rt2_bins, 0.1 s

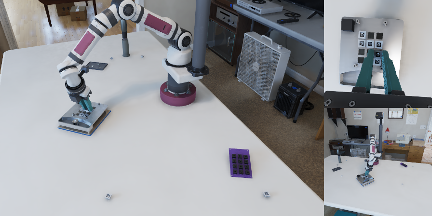R 424 25 67, -17 -34 -92, -75 66 -11, 16. Camera 478 984 721, -30 -75 -59, -93 38 0

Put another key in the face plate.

0 128 127 127 128 128 128 225
